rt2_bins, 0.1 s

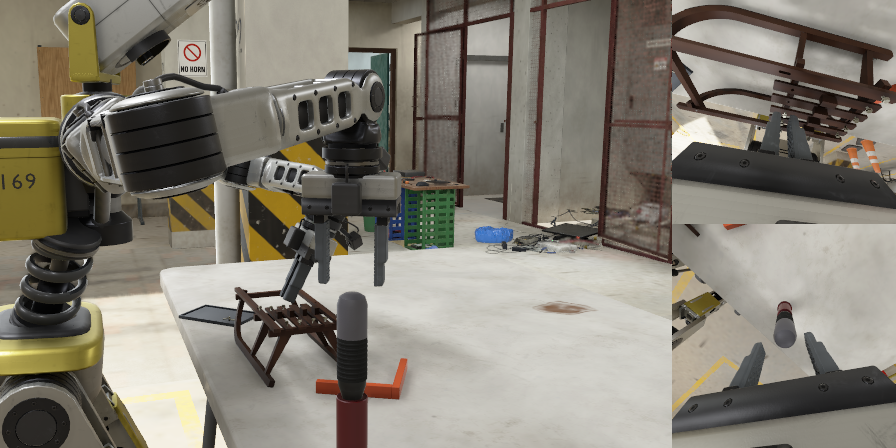R 312 -345 249, 0 0 -100, 87 -50 0, 56. L 347 71 118, -43 2 -90, 1 -100 -3, 11. Base. Camera 22 -1134 447, 32 93 -16, 95 -32 0

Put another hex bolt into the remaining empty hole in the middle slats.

0 128 128 128 128 128 128 125 127 136 138 128 123 128 229 128 128 128
